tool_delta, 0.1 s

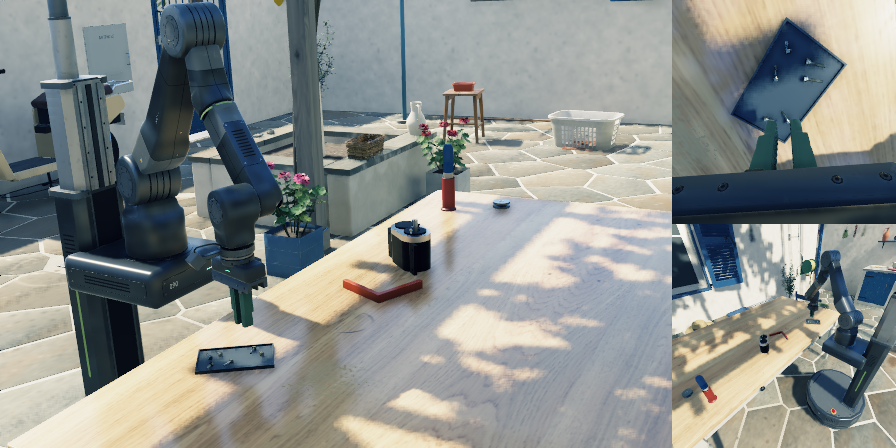R -207 601 1388, 1 100 3, -69 -2 72, 13. Base. Camera 1441, -1 29 96, 100 5 0

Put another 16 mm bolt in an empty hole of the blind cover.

R531495516501509505500 B500500500
